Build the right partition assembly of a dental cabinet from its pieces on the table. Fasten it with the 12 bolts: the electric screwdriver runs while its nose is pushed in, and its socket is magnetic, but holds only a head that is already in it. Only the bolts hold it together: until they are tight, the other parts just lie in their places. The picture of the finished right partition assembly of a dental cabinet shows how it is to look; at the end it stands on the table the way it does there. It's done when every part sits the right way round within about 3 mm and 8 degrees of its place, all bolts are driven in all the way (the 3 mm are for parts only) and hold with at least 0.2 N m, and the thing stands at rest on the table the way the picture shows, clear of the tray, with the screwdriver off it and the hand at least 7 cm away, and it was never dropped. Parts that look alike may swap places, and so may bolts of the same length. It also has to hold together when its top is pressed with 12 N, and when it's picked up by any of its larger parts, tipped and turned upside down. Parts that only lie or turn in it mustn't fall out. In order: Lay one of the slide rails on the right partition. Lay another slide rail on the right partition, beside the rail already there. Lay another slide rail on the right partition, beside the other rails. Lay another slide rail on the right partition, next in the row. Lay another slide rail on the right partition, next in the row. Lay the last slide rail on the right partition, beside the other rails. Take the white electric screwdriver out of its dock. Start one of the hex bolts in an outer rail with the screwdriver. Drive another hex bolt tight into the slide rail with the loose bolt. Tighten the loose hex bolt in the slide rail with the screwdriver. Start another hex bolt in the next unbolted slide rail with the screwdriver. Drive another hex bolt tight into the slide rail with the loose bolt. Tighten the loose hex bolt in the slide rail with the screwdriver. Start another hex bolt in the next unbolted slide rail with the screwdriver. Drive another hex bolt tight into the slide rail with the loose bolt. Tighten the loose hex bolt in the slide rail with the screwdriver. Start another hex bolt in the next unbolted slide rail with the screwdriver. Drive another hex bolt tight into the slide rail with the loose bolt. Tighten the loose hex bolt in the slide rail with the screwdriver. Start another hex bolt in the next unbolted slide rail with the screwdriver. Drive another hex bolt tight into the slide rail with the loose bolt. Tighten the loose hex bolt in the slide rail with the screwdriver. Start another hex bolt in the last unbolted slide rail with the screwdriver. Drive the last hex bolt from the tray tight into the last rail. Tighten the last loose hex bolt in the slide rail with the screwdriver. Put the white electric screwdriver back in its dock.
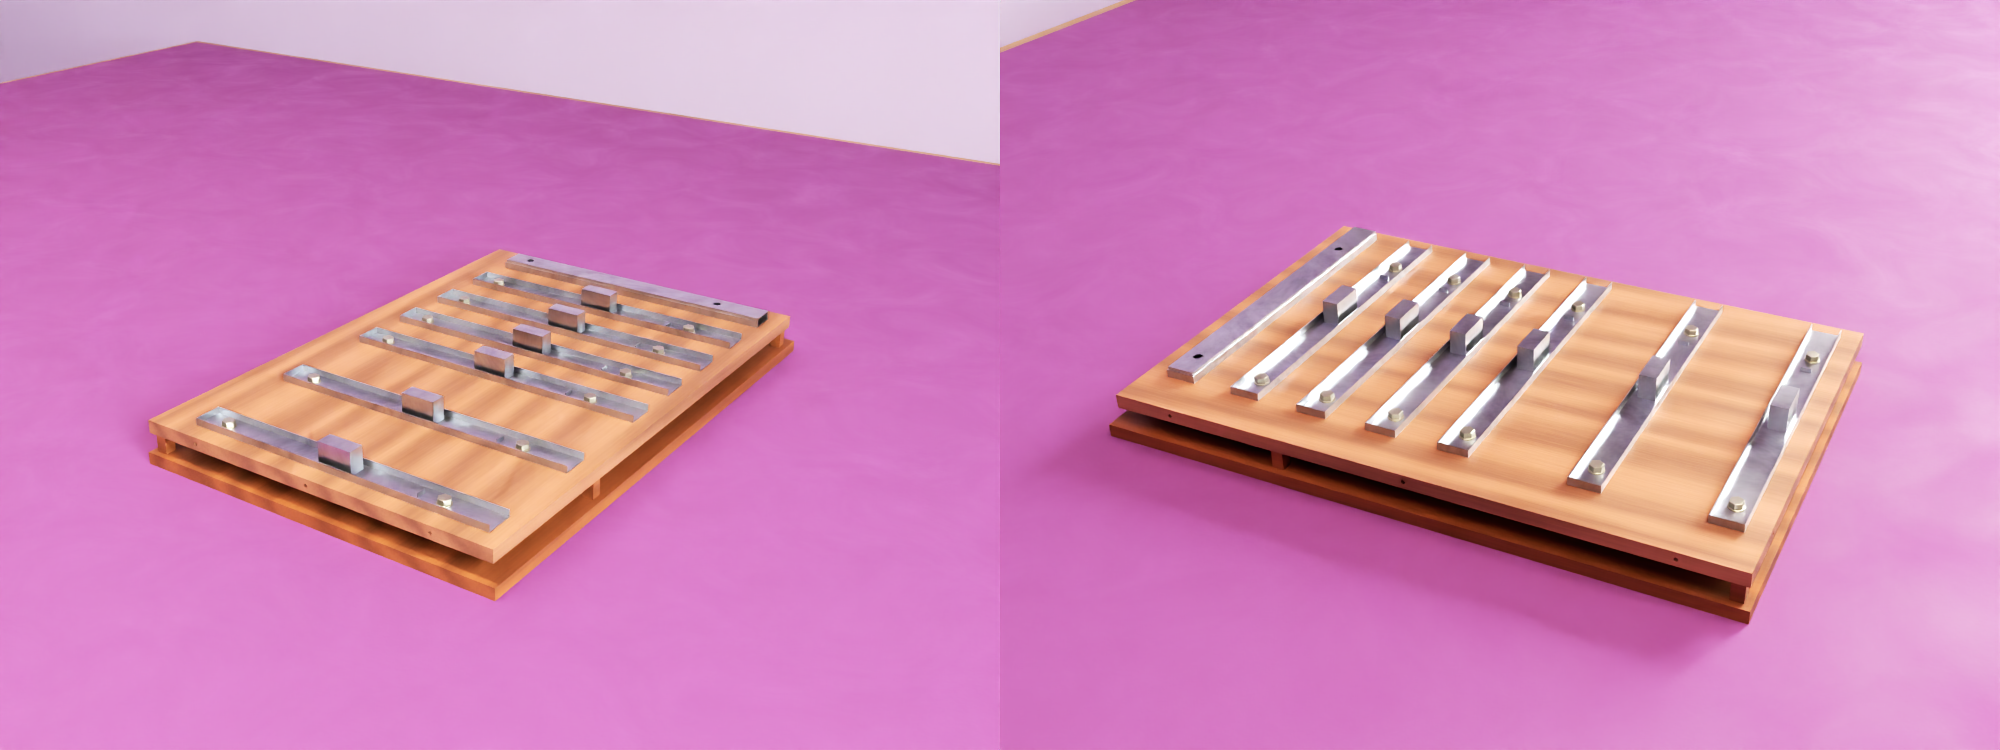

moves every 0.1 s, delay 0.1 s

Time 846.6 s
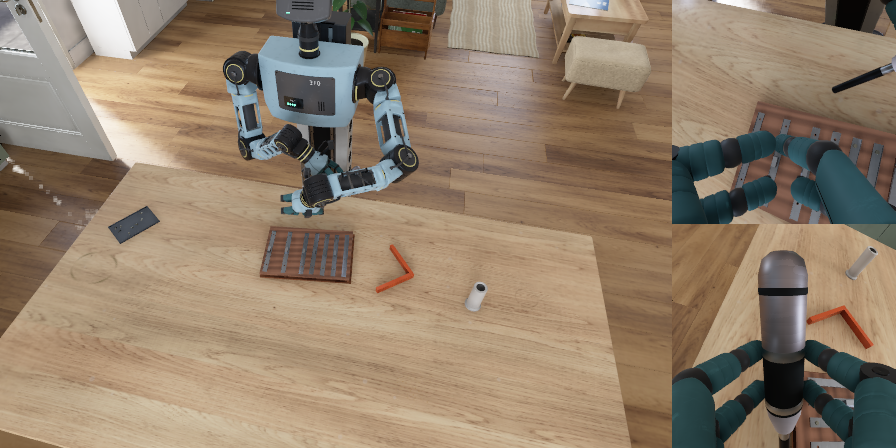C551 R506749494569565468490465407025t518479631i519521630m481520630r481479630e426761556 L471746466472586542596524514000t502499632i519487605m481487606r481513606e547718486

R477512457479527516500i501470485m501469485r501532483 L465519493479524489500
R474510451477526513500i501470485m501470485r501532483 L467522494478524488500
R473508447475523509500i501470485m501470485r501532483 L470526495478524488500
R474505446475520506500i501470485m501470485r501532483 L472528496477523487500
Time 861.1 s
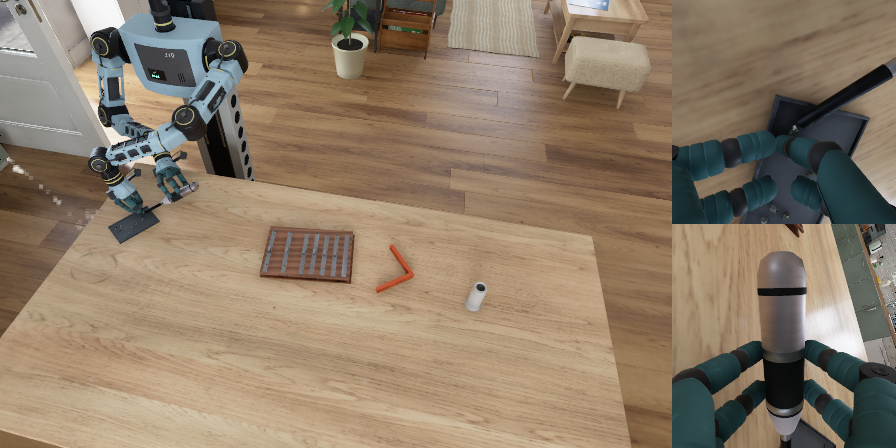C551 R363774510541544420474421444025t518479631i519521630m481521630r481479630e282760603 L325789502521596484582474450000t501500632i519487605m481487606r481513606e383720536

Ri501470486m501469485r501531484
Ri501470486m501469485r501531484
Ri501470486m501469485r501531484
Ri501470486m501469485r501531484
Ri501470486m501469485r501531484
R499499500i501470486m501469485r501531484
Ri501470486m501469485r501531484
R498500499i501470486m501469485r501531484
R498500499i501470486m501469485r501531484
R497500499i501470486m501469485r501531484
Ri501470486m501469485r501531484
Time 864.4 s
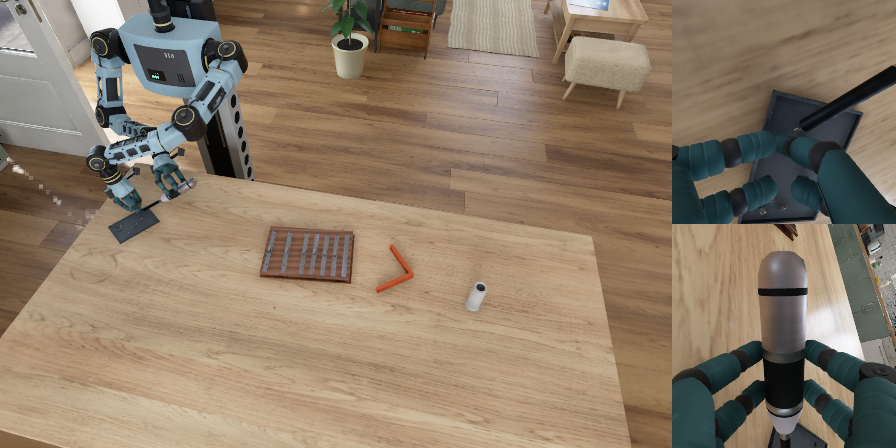C551 R363770510541543420473422444025t518479631i519521630m481521630r481479630e281759602 L325787502521596484582474449000t501500632i519487605m481487606r481513606e383719536

hold
hold
hold
hold
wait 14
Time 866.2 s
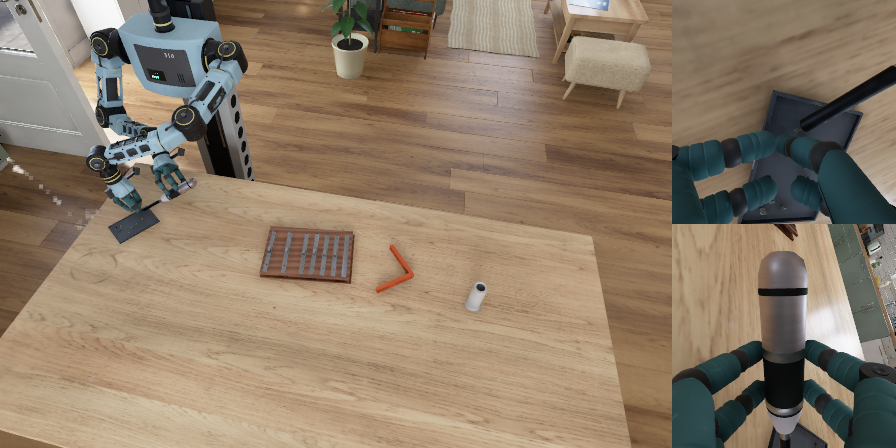C551 R363770510541543420473422444025t518479631i519521630m481521630r481479630e281759602 L325787502521596484582474449000t501500632i519487605m481487606r481513606e383719536

hold
hold
hold
hold
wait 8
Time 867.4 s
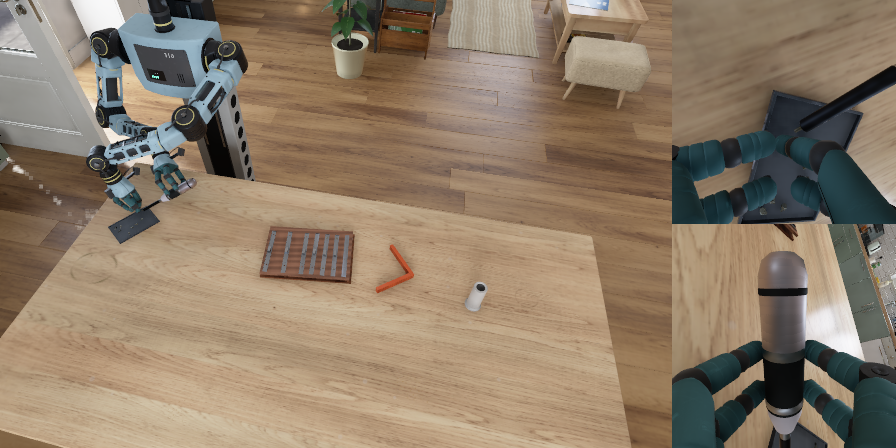C551 R363770510541543420473422444025t518479631i519521630m481521630r481479630e281759602 L325787502521596484582474449000t501500632i519487605m481487606r481513606e383719536

hold
hold
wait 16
R500496501 L501496501
R500492502 L501492501
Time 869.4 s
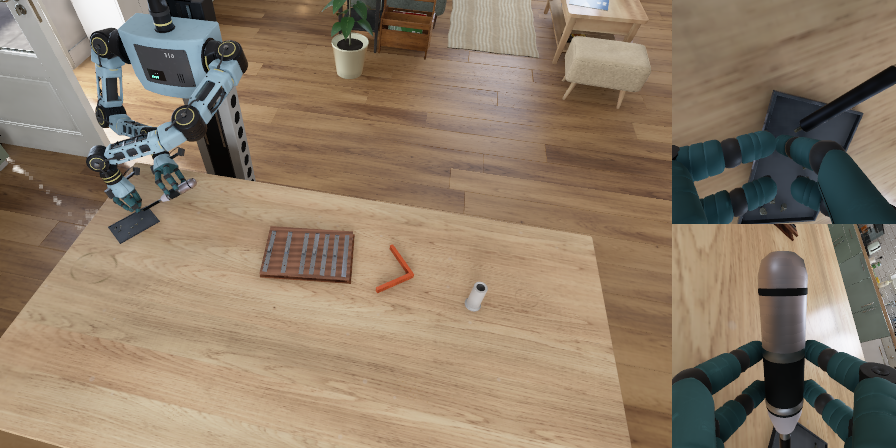C551 R363770510541544420473422444025t518479631i519521630m481521630r481479630e281759602 L325787502521596484582474449000t501500632i519487605m481487606r481513606e383719536

R499489508500504500500 L501484499e502490495
R497489519500509500500 L503475497
R492490530500515500500 L507463492
R486491538499521500500e518510541 L512453486
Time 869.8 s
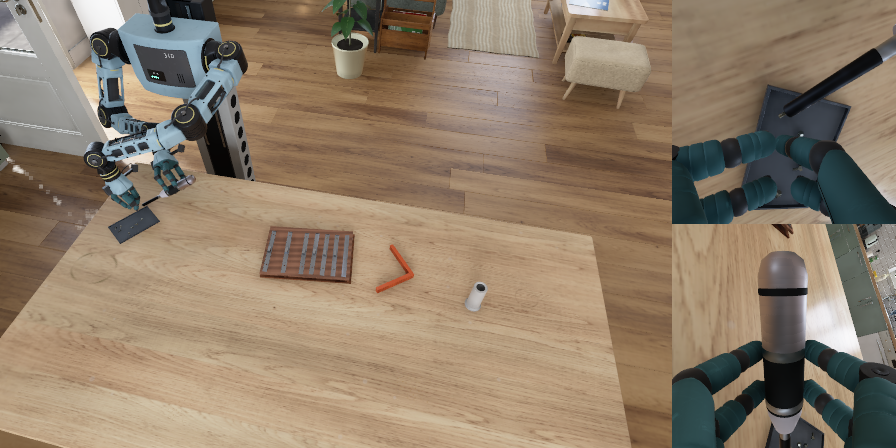C551 R362767513537544418470422445025t518479631i519521630m481521630r481479630e282760604 L325781501521596484582474449000t501500632i519487605m481487606r481513606e384717534

R478492541499526500500 L516448480
R469491541499529500500 L521447473
R459491537500531500500 L524450468
R451492531500532500500e511500537 L526454464
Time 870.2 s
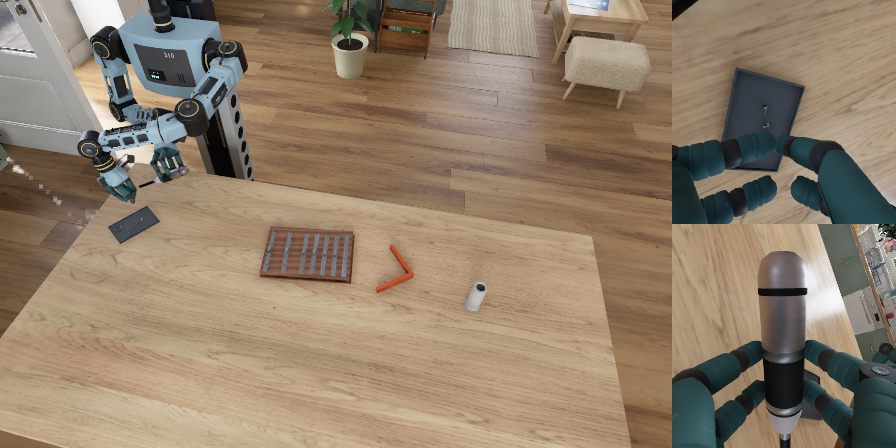C551 R354765526513543411456422456025t518479631i519521630m481521630r481479630e287763618 L330764493521597484582474449000t501500632i519487605m481487606r481513606e389709530

R446493524500533501500 L526462465
R442494517500533501500 L523472469
R440494509500532501500 L518483478
R439495501500532500500e509501503 L511491488
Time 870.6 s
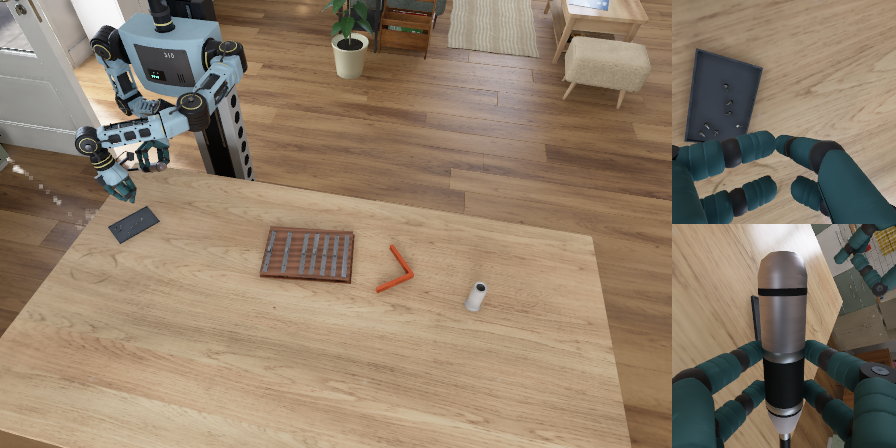C551 R335763533480544412444422474025t518479631i519521630m481521630r481479630e290763630 L339753482521597485582474449000t501500632i519487605m481487606r481513606e393702528

R440495492500531500500
R442496484500531501500
R445496476500531501500
R450496470500531501500
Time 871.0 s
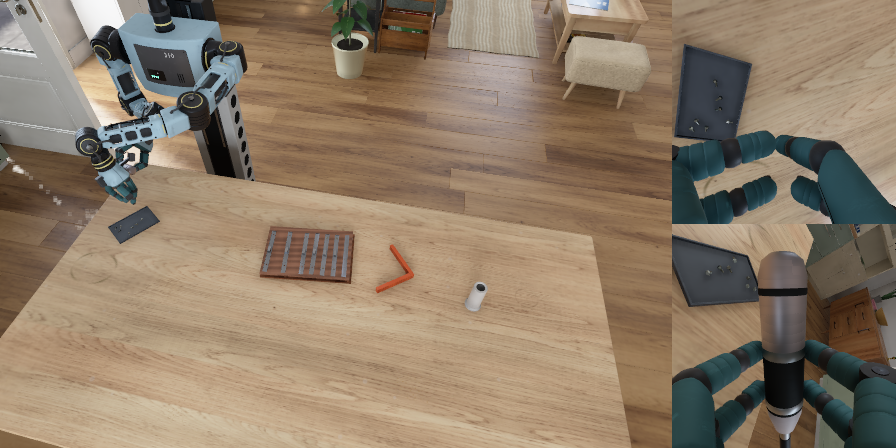C551 R314761530451544424438422495025t518479631i519521630m481521630r481479630e294763629 L340751480521597485582474449000t501500632i519487605m481487606r481513606e393701527

R458497468500527500500
R468498470500522500500
R479498478500516500500e512497467
R489498488
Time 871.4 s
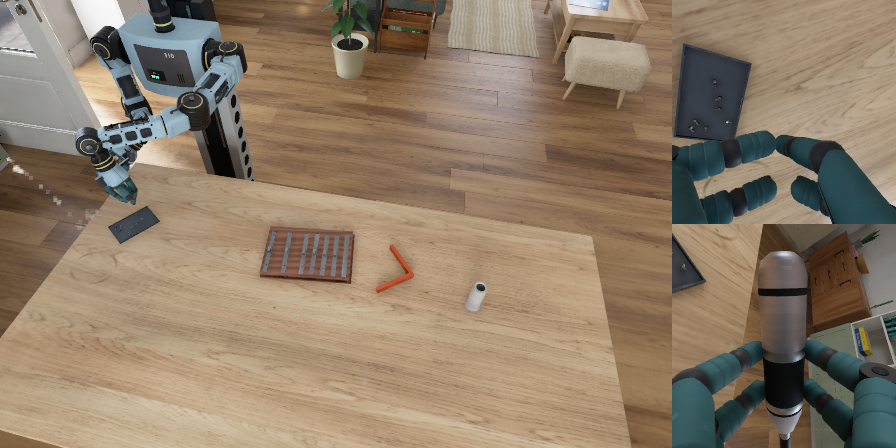C551 R300761519431544442440421513026t518479631i519521630m481521630r481479630e302764617 L340751480521596484582474449000t501500632i519487605m481487606r481513606e393701527

hold
hold
hold
hold
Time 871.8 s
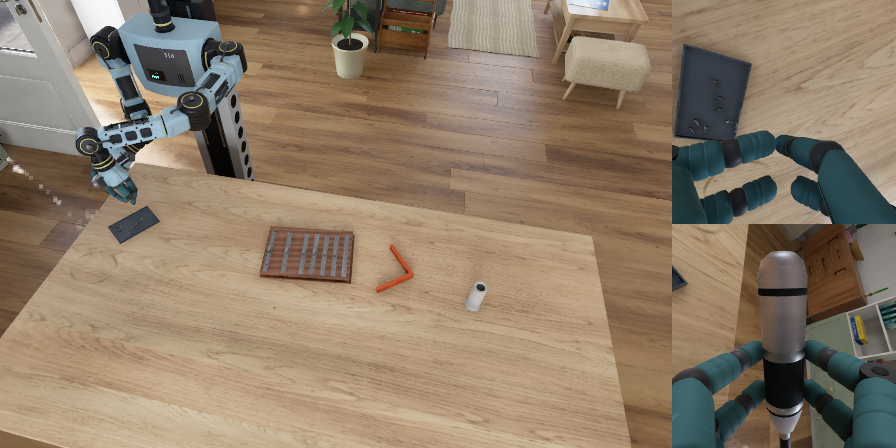C551 R298761517428544446440421516025t518479631i519521630m481521630r481479630e303763612 L340751480521596484582474449000t501500632i519487605m481487606r481513606e394701527

L500499501
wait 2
Rr499531484
Ri499470485r499531484
Ri499470485r499531484
Ri499470485r499531484
Ri499470485r499531484
Ri499470485r499531484
Ri499470485r499531484
Ri499470485r499531484
Rt501521492i499470485m499469485
Ri499470485m499469485
Ri499470485m499469485
Ri499469485m499469485
Ri499469485m499469485
Ri499469485m499469485
Rm499469485
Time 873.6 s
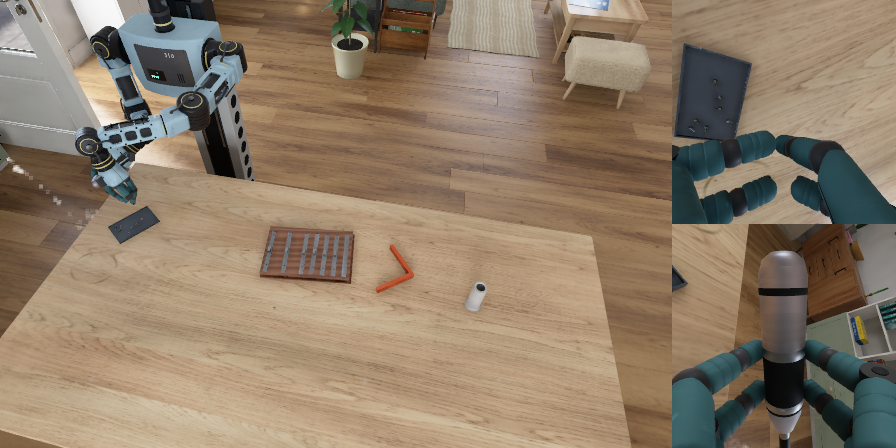C551 R298761517428544446440421516025t519479631i519521630m481521630r481479630e303763612 L340751480521596484582474449000t501500632i519487605m481487606r481513606e393701527

Rm499469485
Rm499469485
Rm499469485
hold
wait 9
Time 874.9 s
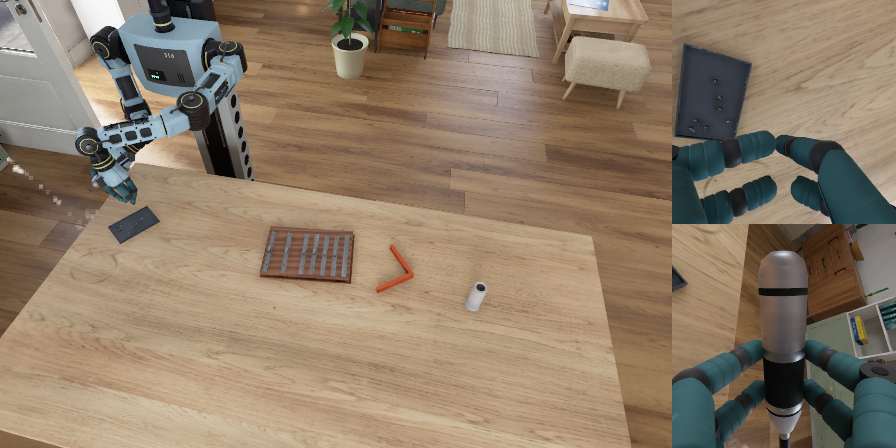C551 R298761517428544446440421516025t519479631i519521630m481521630r481479630e303763612 L340751480521596484582474449000t501500632i519487605m481487606r481513606e393701527

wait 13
R501498500 L501499501
R506496492499496497500 L504492502502496501500
R512492482497492494500 L507484502504492503500
R521489470496486490500 L514474503508486505500
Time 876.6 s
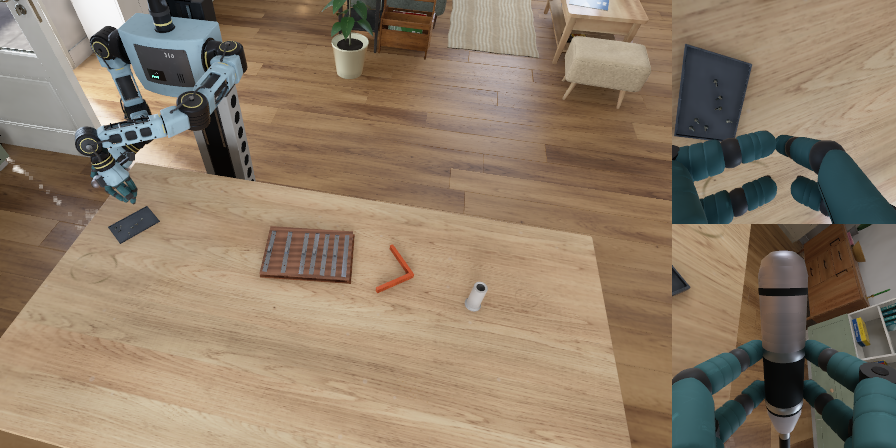C551 R299761516430544444439422515025t519479631i519521630m481521630r481479630e303763612 L341750480521597486583475451000t501500632i519487605m481487606r481513606e393701527

R529486461495482486500 L521468505510481507500
R537484458495479484500 L527465506513477508500
R543484458495478483500 L532465508514475509500e527484494
R547483461494478483500e502493473 L537468509515475509500e535483494
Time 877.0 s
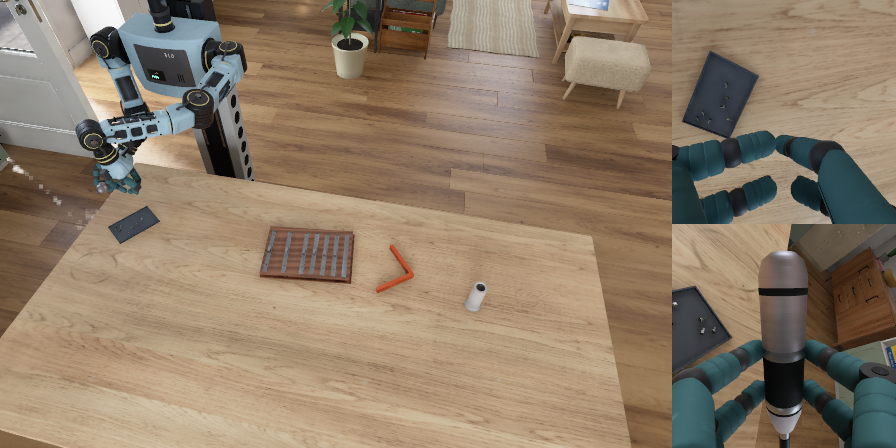C551 R309757502450551430426433505025t519479631i519521630m481521630r481479630e306762606 L347740481514599501594487468000t501500632i519487605m481487606r481513606e398698526

R550483463494478483500e495493470 L540472511515474509500e543483495
R552484466494478483500e490496467 L544478512515474509500e549488498
R553483467495478483500e489491468 L546482512516474509500
R554484471495478483500 L549489513516473510500
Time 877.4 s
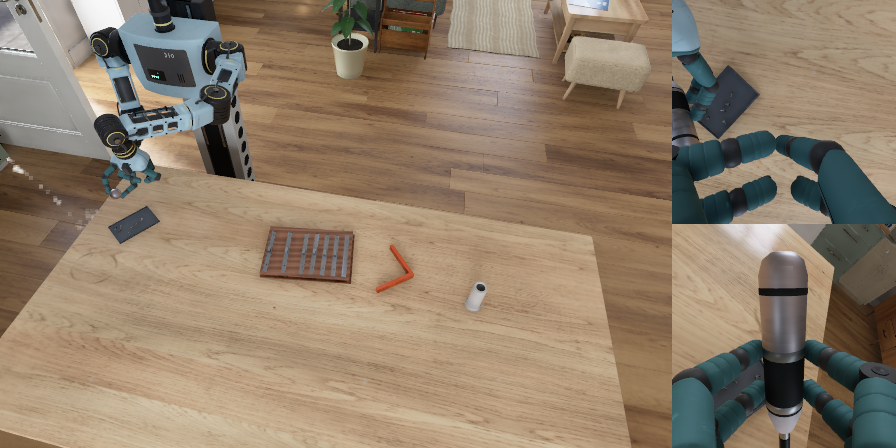C551 R326752489478553418415448489026t519479631i519521630m481521630r481479630e306759597 L359731484501598519600500496000t501500632i519487605m481487606r481513606e412693524

R555484474494478483500e498489477 L550495514516473510500e556510508
R557485478494478483500r500531485e493488477 L551502515516473509500
R559485481494477482500 L551507515516474509500
R560486485494476482500e496489480 L549514514516474509500
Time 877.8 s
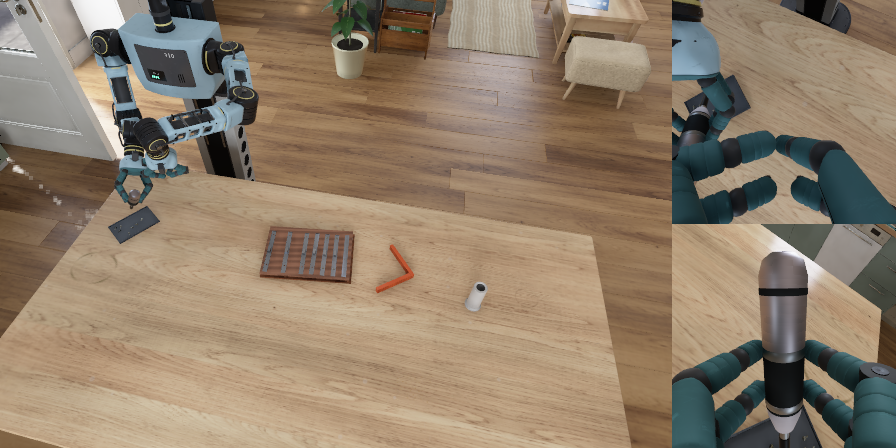C551 R345748480508549413412463471026t519479631i519521630m481521630r481479630e304756588 L375729488482593533596509527000t501500632i519487605m481487606r481513606e431695526

R560487488494476481500 L547520513515475509500
R558487493494476481500 L545525512515475509500
R555489498494476481500 L543529513514476508500
R550491503495478482500 L540533513513477508500
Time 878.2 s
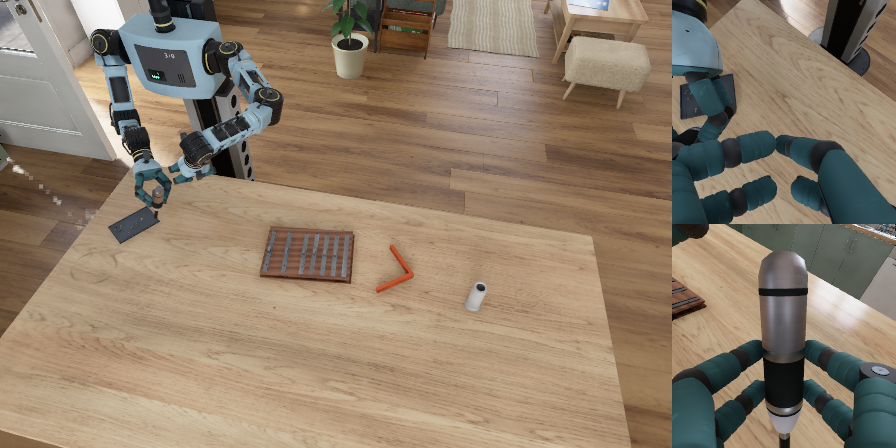C551 R366744476541539417417479449026t519479631i519521630m481521630r481479630e305752582 L390736491461583540583512555000t501500632i519487605m481487606r481513606e449701534

R544492507495479483500 L536537512512478508500
R538493510495481484500e488490486 L532540511512479507500
R533495512496482485500 L529542510512480507500
R527496514496483486500 L526544509511481507500
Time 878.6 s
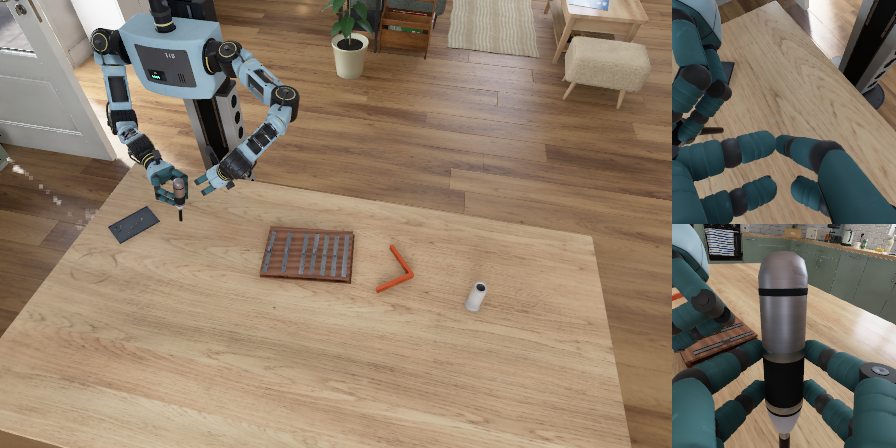C551 R382742478565525428428490431026t519479631i519521630m481521630r481479630e303750578 L402748494444573539565509576000t501500632i519487605m481487606r481513606e461707544

R524497517496484487500e486490488 L523545508510482506500
R520497520496484488500 L519546507509483505500
R518498523497485488500 L516544506508485505500e503510508
R514499523497486488500t499521492 L512538505506487504500
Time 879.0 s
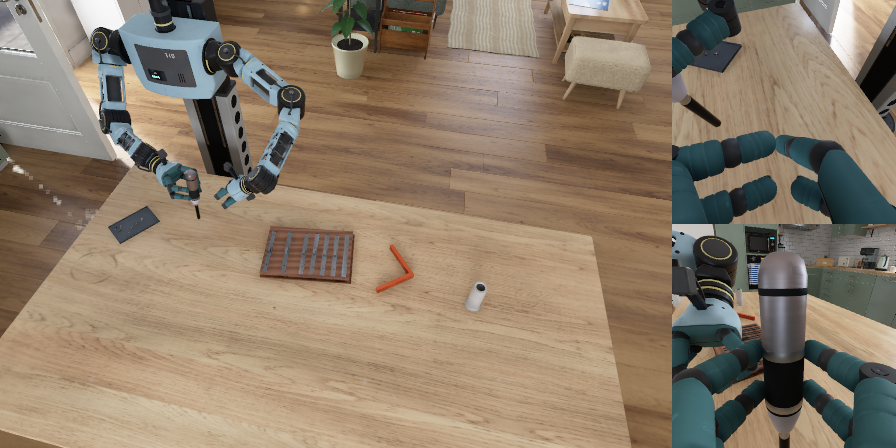C551 R391741483580511441441496419026t519479631i519521630m481521630r481479630e299746575 L409763496431564534547504588000t501500632i519487605m481487606r481513606e465711550

R511499524497487489500 L509530503505490503500
R507498518497490491500 L505519503
R504497512 L502509502501497501500
hold
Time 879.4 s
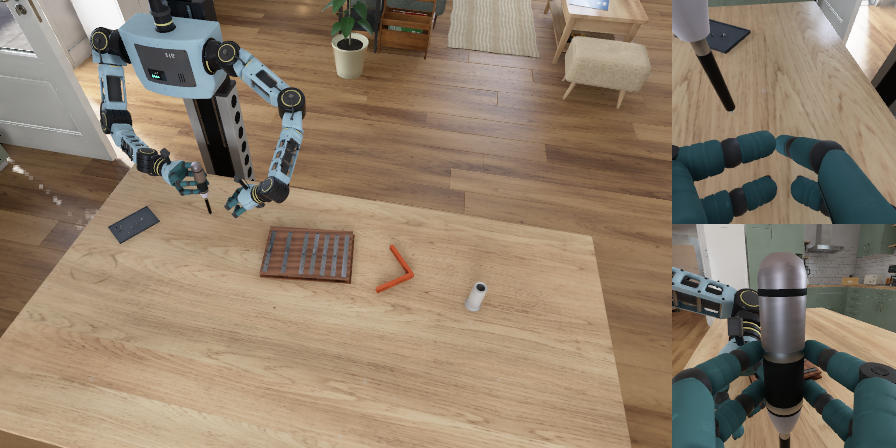C551 R394741490588500453453500412025t518479631i519521630m481521630r481479630e298747576 L413773497426559531538500593000t501500632i519487605m481487606r481513606e466713552

L499500501
hold
hold
hold
B500502500
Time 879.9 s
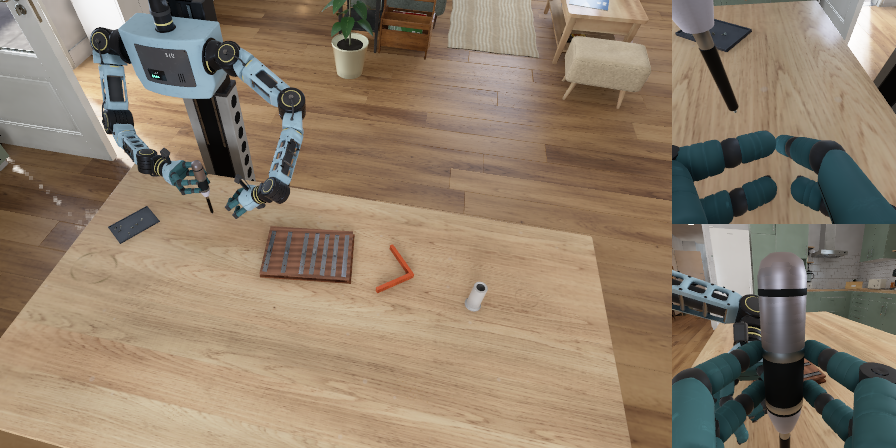C551 R395740491589498454454500411025t518479631i519521630m481521630r481479630e300748577 L413773496425559530537500593000t501500632i519487605m481487606r481513606e466714552

B500507500
B500515500
B499523500
B499531500
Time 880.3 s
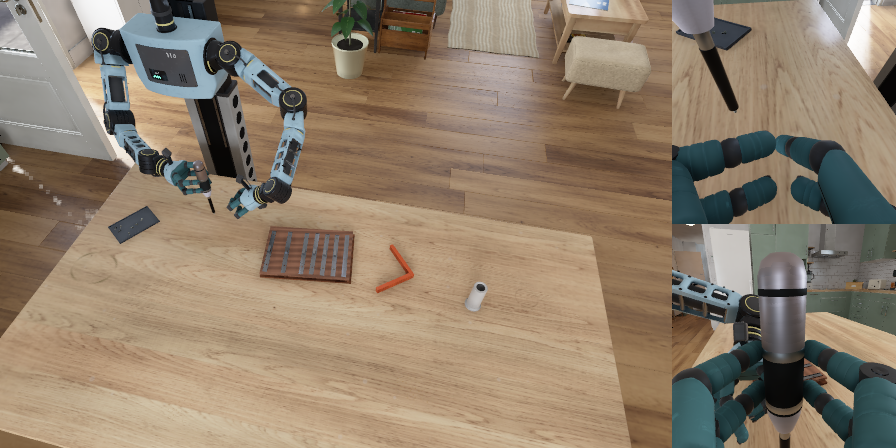C551 R397740490589498454454500411025t518479631i519521630m481521630r481479630e303748576 L415773496425560530537500593000t501500632i519487605m481487606r481513606e469714551

B499539500
B499545500
B499550500
B499554500
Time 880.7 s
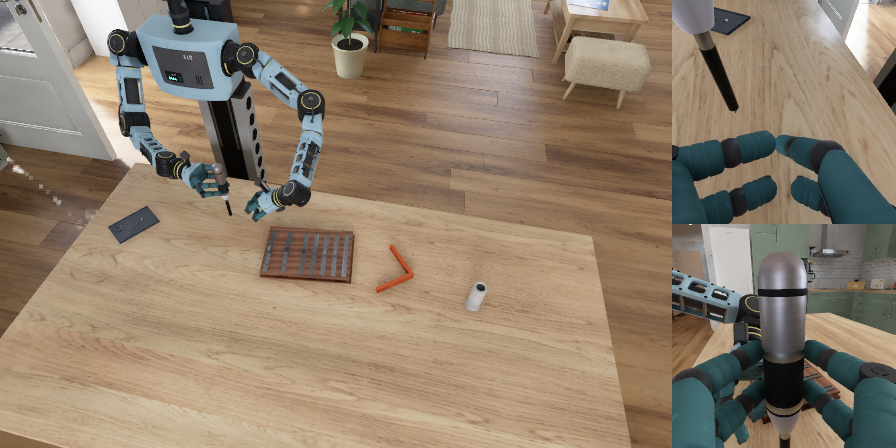C551 R414740487589498454454500411025t518479631i519521630m481521630r481479630e319748573 L432773492425559530537500593000t501500632i519487605m481487606r481513606e485714548

B499557501
B499558501
B499559500
B499558500
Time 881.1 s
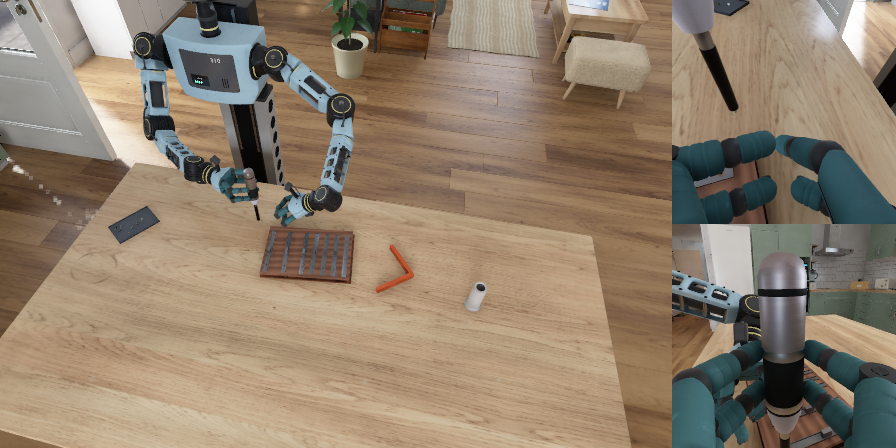C551 R439740481589498454454500411025t518479631i519521630m481521630r481479630e343748567 L456773487425559530537500593000t501500632i519487605m481487606r481513606e509714543

B499556500
B499553500
B499549500
B499544500
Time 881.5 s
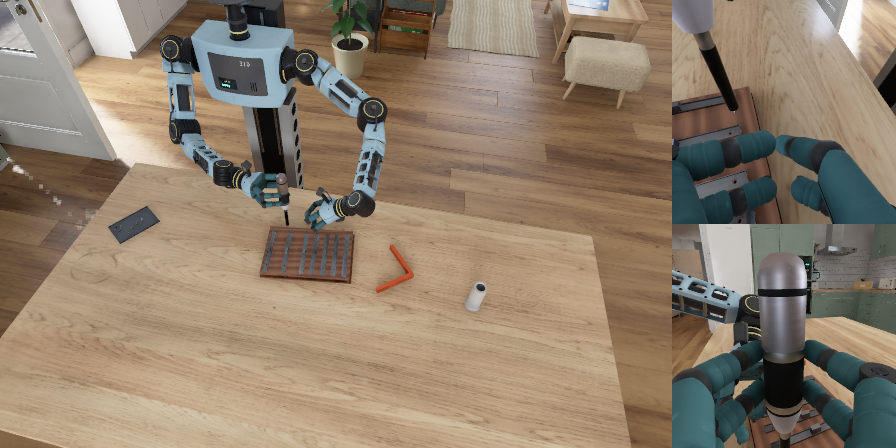C551 R463741476589498454454500411025t518479631i519521630m481521630r481479630e367748562 L481773481425559530537500593000t501500632i519487605m481487606r481513606e533714537

B499538500
B500530500
B500522500
B500515500
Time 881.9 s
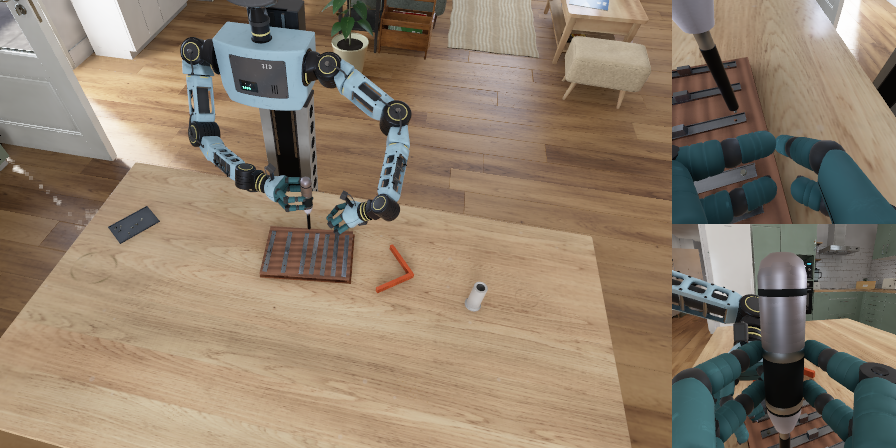C551 R480741472589499454454500411025t518479631i519521630m481521630r481479630e384748558 L498773478425559530537500593000t501500632i519487605m481487606r481513606e550714534

hold
hold
hold
hold
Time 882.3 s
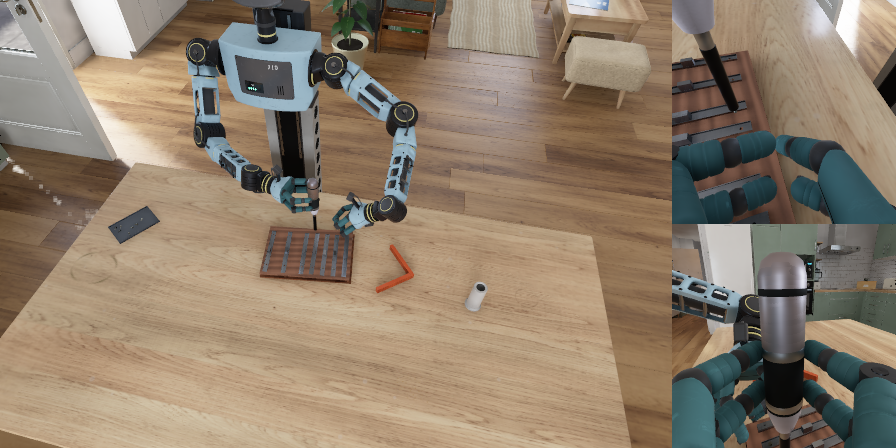C551 R483741471589498454454500411025t518479631i519521630m481521630r481479630e388748558 L501773477425559530537500593000t501500632i519487605m481487606r481513606e554714533

hold
Rt501521492
hold
hold
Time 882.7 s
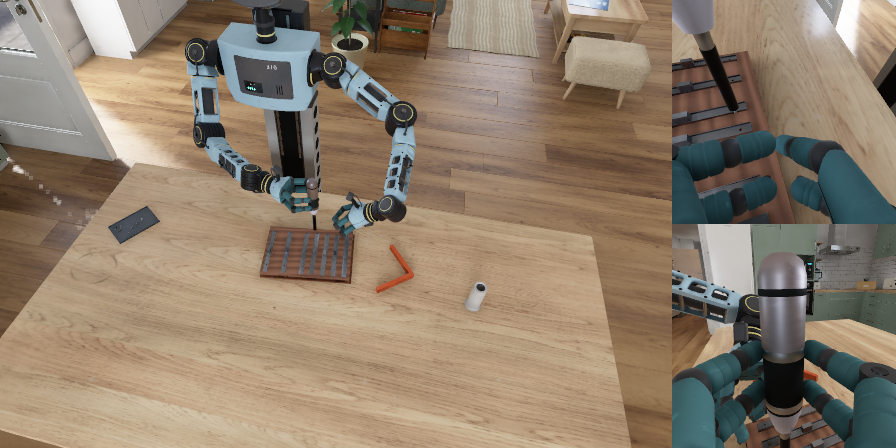C551 R483741471589499454454500411025t518479631i519521630m481521630r481479630e388748557 L501773477425559530537500593000t501500632i519487605m481487606r481513606e554714533

hold
hold
hold
hold
hold
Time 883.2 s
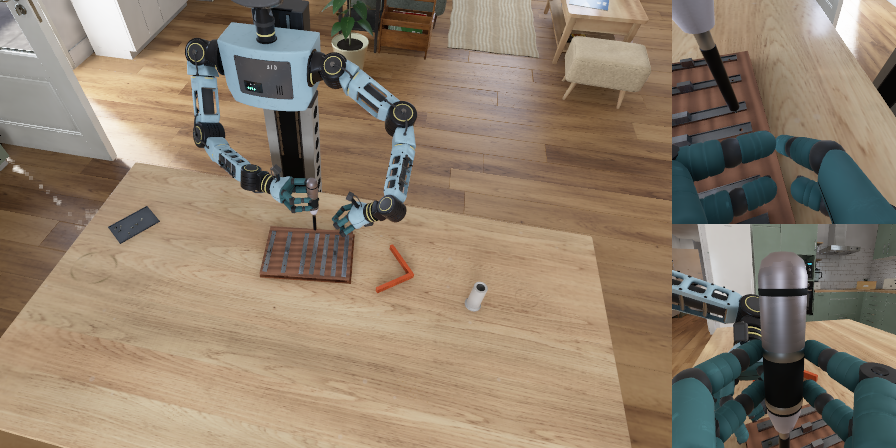C551 R483740471589498454454500411025t519479631i519521630m481521630r481479630e388748557 L501773477425559530537500593000t501500632i519487605m481487606r481513606e554714533

hold
hold
hold
hold
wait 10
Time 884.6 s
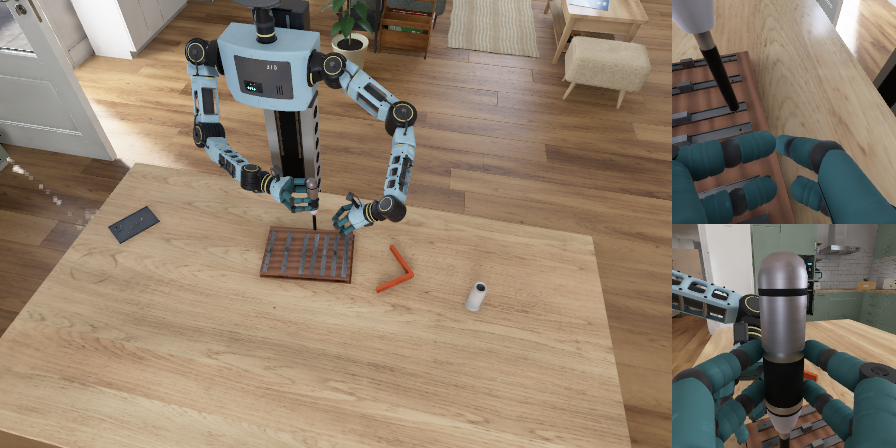C551 R483740471589498454454500411025t519479631i519521630m481521630r481479630e388748557 L501773477425559530537500593000t501500632i519487605m481487606r481513606e554714533

Rt499520492
hold
hold
hold
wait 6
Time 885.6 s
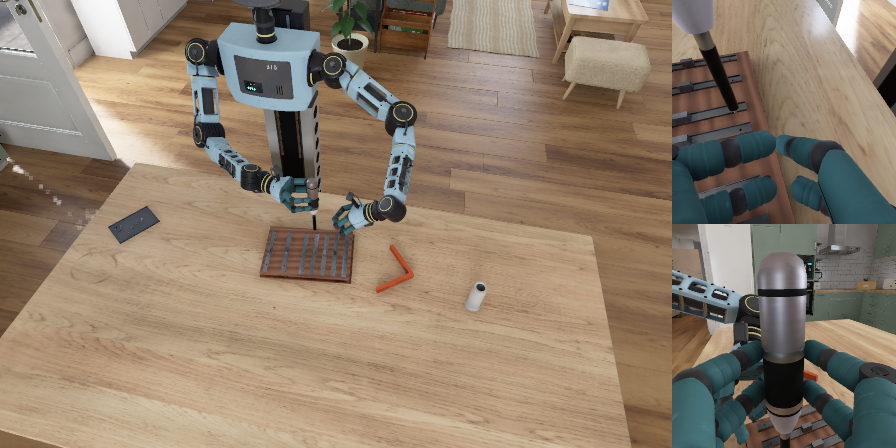C551 R483740471589498454454500411026t518479631i519521630m481521630r481479630e388748557 L501773477425559530537500593000t501500632i519487605m481487606r481513606e554714533

hold
hold
hold
hold
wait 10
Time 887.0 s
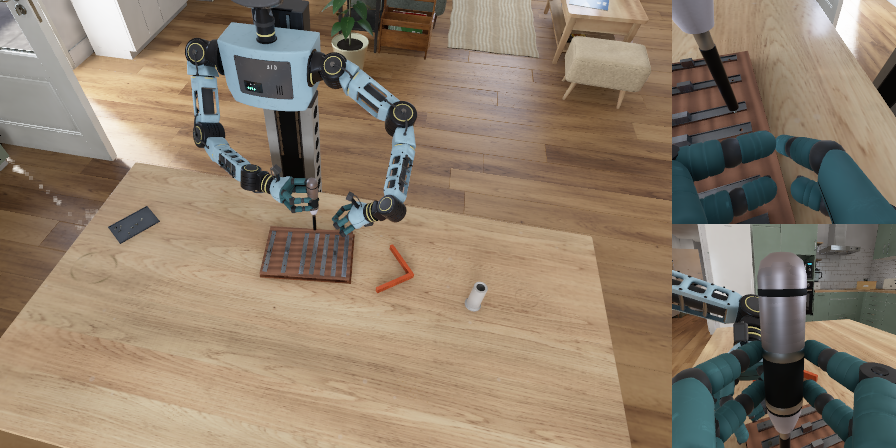C551 R483740471589498454454500411026t518479631i519521630m481521630r481479630e388748557 L501773477425559530537500593000t501500632i519487605m481487606r481513606e554714533

Rt501521492
hold
hold
hold
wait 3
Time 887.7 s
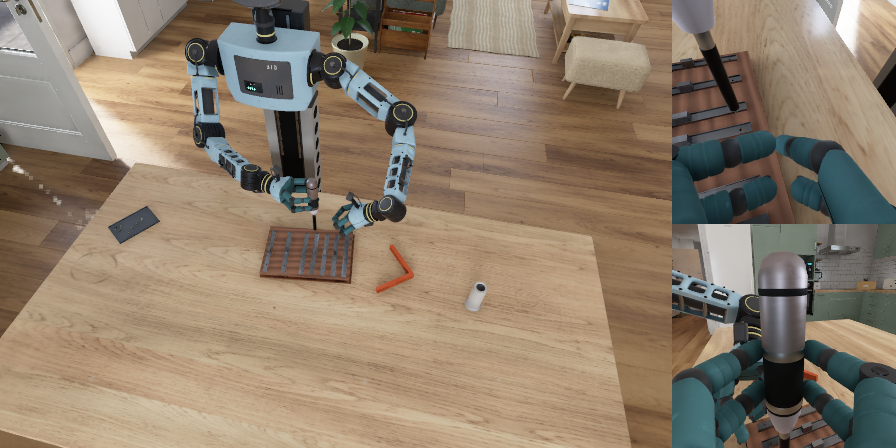C551 R483740471589498454454500411025t519479631i519521630m481521630r481479630e388748557 L501773477425559530537500593000t501500632i519487605m481487606r481513606e554714533

hold
hold
hold
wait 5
R501503501 L500501501
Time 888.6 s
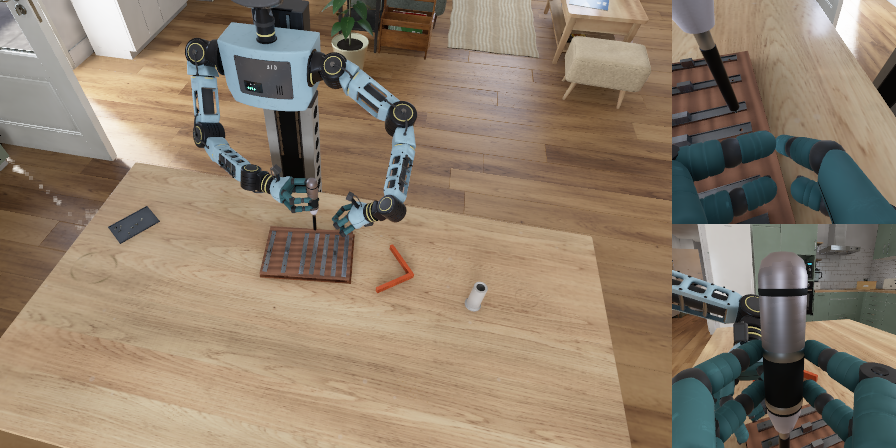C551 R483740471589498454454500411025t519479631i519521630m481521630r481479630e388748557 L501773477425559530537500593000t501500632i519487605m481487606r481513606e554714533

R504508499 L500503501
R504512499 L501506500
R503512500 L502508499
R500509501 L502509499
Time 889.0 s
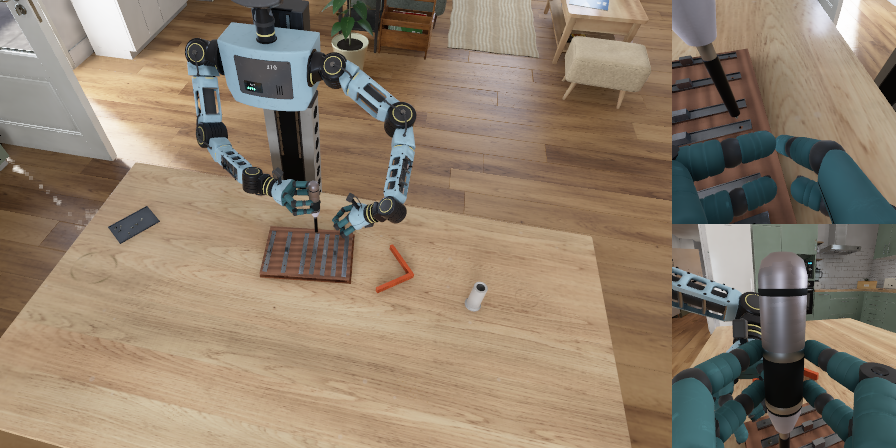C551 R484744471589498454454500411025t519479631i519521630m481521630r481479630e390749558 L501775477425559530537500593000t501500632i519487605m481487606r481513606e553714532

R499505502 L502509499
R499503502 L501508500
R499502501 L501507500
R500501501
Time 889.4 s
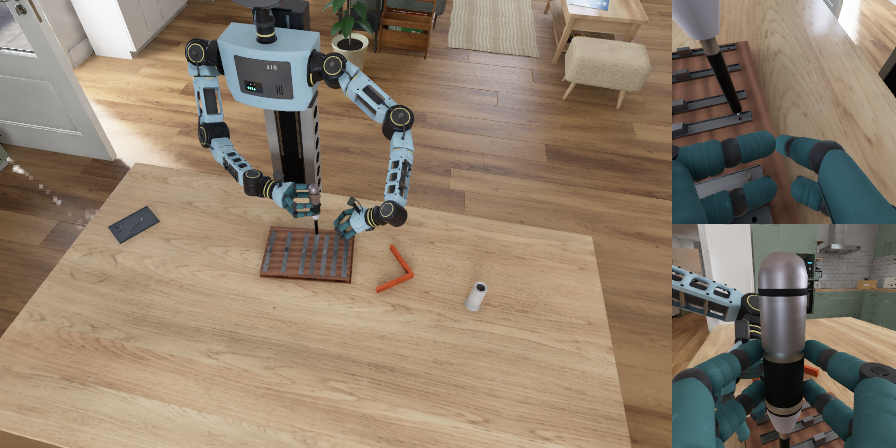C551 R484746471589498454454500411025t519479631i519521630m481521630r481479630e392749559 L502778476425559530537500593000t501500632i519487605m481487606r481513606e552716531

Rr501531485 L500502500
R499499502t499520492r501531485
Rr501531485
Rr501531485
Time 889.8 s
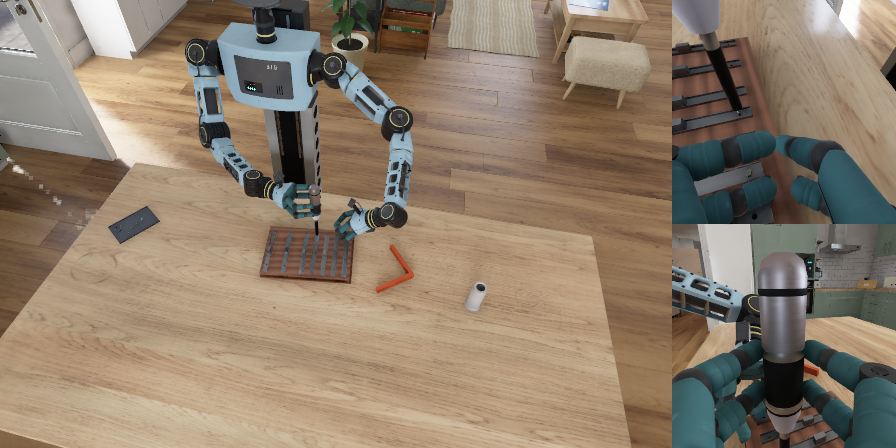C551 R484747471589498454454500411026t518479631i519521630m481521630r481479630e392749559 L502779476425559530537500593000t501500632i519487605m481487606r481513606e551717531

Rr501531485
Rr501531485
Rr501531485
Rr501531485
Rr501531485
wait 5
R499499501
R499501502
hold
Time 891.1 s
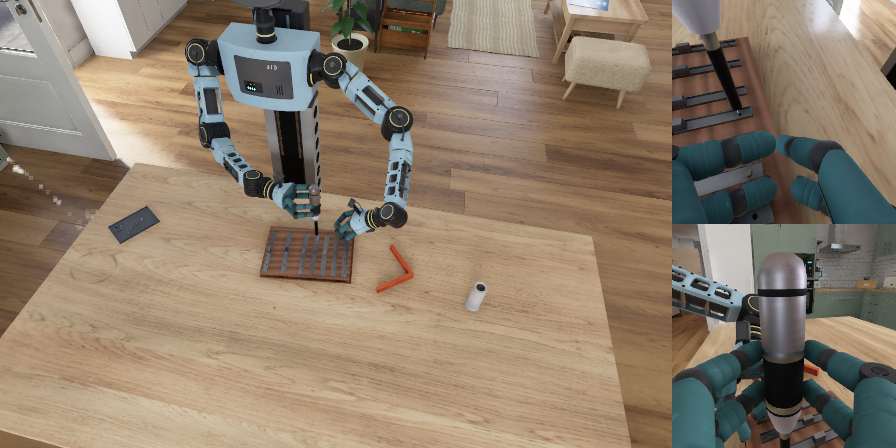C551 R484747471589498454454500411026t518479631i519521630m481521630r481479630e392749559 L502779475425559530537500593000t501500632i519487605m481487606r481513606e551717530

R499501502
R499501501
hold
R500501501
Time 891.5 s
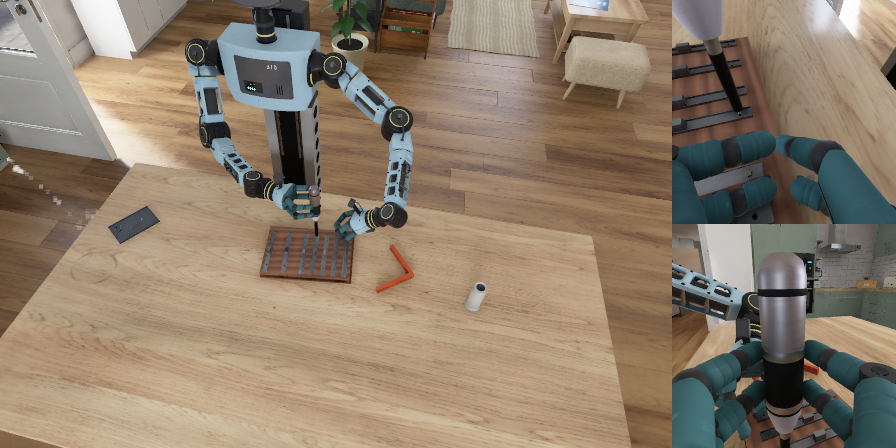C551 R484748471589498454454500411026t518479631i519521630m481521630r481479630e392750560 L502779475425559530537500593000t501500632i519487605m481487606r481513606e551717530

hold
R499501502
R499501502
hold
